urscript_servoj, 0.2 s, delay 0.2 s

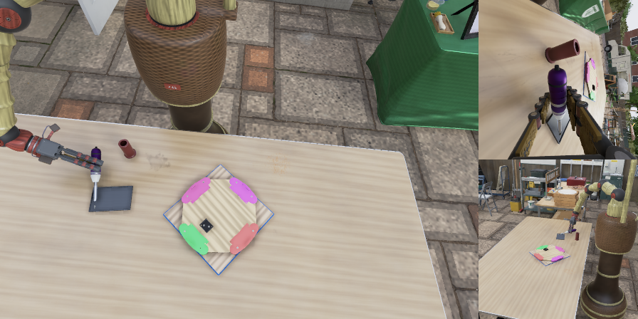R joints 48 75 27 49 37 77 -59, 490 -269 60, 5 83 -56, 21 54 81, 34. Torso joints 422. Base. Camera 858 241 959, -45 4 -89, -7 99 8
servoj([0.8413, 1.3172, 0.4636, 0.8581, 0.6447, 1.3508, -1.0347])
rq_move(190)
set_torso([0.422])
set_base([0.000, 0.000, 0.0000])

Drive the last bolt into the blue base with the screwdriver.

servoj([0.8303, 1.3440, 0.4481, 0.8322, 0.6539, 1.3590, -1.0237])
rq_move(215)
